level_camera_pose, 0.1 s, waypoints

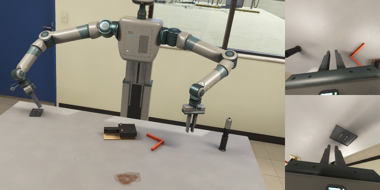R -628 944 1885, 47 88 10, -40 11 91, 19. L 377 871 1590, 0 100 0, -97 0 -25, 21. Camera 1020, 4 39 92, 99 -10 0
R343736721547588510460511591019 L594718648500600500403500475021

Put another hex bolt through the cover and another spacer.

R333742724540591511474500597019
